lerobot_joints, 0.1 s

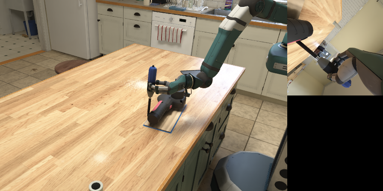R joints -52 67 91 -70 -89, 529 556 196, 96 27 2, -27 96 3, 26, tips 15 24 124, 24 65 125, 7 66 125. Torso joints 698. Base. Camera 78 1395 653, 45 -76 -47, -85 -52 4
{"j1.pos": -52.5, "j2.pos": 66.7, "j3.pos": 91.4, "j4.pos": -69.8, "j5.pos": -89.3, "grip.pos": 27, "thumb_x.pos": 14.7, "thumb_y.pos": 24.4, "thumb_z.pos": 124.0, "index_x.pos": 24.0, "index_y.pos": 65.1, "index_z.pos": 125.1, "middle_x.pos": 6.8, "middle_y.pos": 65.5, "middle_z.pos": 125.1, "t1.pos": 697.8, "forward.pos": 0.0, "left.pos": 0.0, "turn_left.pos": 0.0}

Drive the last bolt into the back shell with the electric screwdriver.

{"j1.pos": -52.5, "j2.pos": 67.0, "j3.pos": 91.3, "j4.pos": -69.5, "j5.pos": -89.3, "grip.pos": 12, "thumb_x.pos": 18.5, "thumb_y.pos": 56.4, "thumb_z.pos": 112.0, "index_x.pos": 21.6, "index_y.pos": 48.2, "index_z.pos": 119.1, "middle_x.pos": 5.9, "middle_y.pos": 50.5, "middle_z.pos": 119.0, "t1.pos": 697.6, "forward.pos": 0.0, "left.pos": 0.0, "turn_left.pos": 0.0}
